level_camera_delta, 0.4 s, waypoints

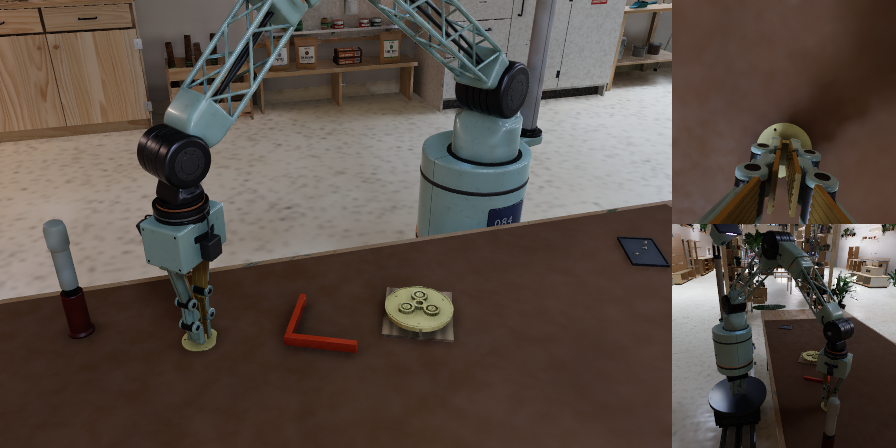R -252 711 868, 0 100 0, 43 0 90, 6. Base. Camera 736, 0 49 87, 100 0 0

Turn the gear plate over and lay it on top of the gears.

R503477500500500500494
